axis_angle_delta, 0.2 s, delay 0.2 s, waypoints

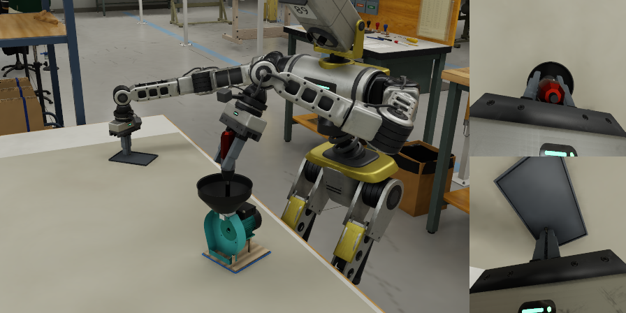R 369 -651 16, -1 0 -100, 97 25 -1, 2. L 570 111 273, 47 -12 -87, -26 -97 0, 30. Base. Camera 1278 920 724, -62 -68 -38, -74 67 1

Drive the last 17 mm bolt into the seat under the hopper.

right position: 0.0 0.0 0.0; rotation: -0.24 0.95 -0.19 0.1; gripper: 0.5
left position: 0.1 0.1 -0.7; rotation: 0.34 0.45 -0.83 0.6; gripper: 0.0
base: 0.0 0.0 0.0
